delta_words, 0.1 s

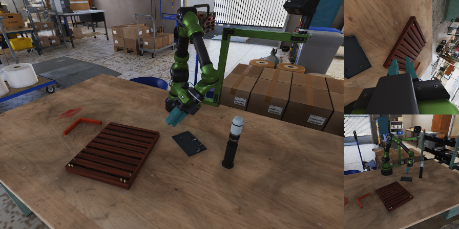R 0 418 592, -64 75 -18, -61 -63 -48, 22. Camera 586, 0 54 84, 100 -1 0

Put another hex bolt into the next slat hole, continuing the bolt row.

R right 11 down 10 away 19 tipaway 8 ccw 12 tipleft 5
